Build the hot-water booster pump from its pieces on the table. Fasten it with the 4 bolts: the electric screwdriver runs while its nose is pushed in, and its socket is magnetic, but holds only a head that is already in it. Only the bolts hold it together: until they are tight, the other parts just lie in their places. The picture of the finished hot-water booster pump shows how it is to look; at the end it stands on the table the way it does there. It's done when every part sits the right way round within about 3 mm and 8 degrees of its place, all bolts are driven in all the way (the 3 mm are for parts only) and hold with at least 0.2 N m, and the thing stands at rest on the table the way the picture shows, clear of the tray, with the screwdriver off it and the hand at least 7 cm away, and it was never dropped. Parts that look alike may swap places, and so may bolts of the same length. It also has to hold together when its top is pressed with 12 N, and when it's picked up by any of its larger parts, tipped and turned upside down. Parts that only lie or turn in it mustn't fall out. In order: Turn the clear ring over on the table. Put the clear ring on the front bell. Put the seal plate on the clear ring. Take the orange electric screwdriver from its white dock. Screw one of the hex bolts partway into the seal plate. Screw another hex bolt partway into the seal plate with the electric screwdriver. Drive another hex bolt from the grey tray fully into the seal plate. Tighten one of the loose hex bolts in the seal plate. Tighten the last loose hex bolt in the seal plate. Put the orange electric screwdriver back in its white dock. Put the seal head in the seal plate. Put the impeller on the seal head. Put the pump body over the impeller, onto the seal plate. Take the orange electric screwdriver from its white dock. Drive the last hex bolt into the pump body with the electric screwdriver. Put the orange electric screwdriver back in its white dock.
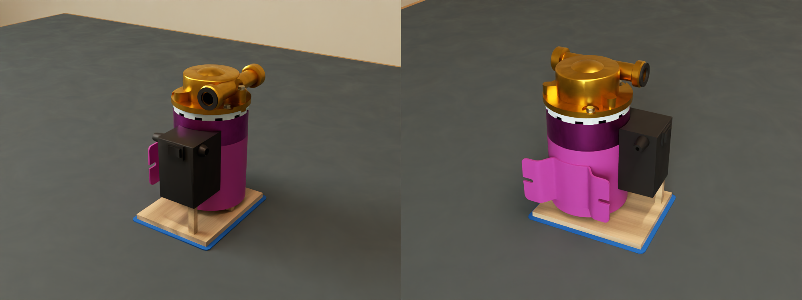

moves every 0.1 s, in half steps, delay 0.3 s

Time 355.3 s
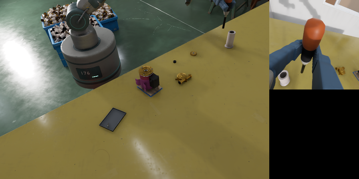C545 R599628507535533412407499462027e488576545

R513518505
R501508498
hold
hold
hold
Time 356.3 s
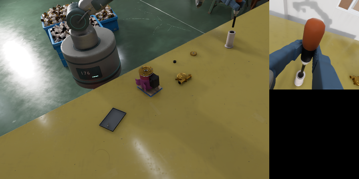C545 R613633514548532418414500450027e492586547

R500556496
R499570497
R497572501
R496572503
R497560501
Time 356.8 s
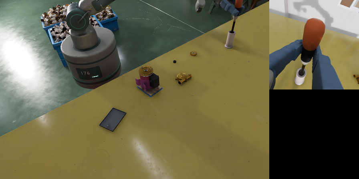C545 R614642513548533419414501449027e494588547

R496544498
R496522498
R496506500
hold
hold
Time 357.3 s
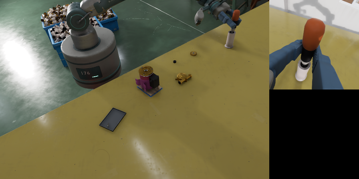C545 R613659513548533419414501449027e497598548

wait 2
R496500498
R496502498
R496504498
R496502500
R497502501
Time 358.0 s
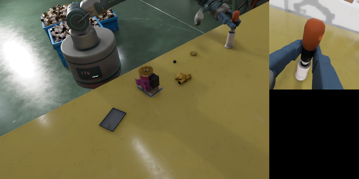C545 R613659513548533419414501449027e497599548

R497502501
R498504499
hold
R498500499
R496500500
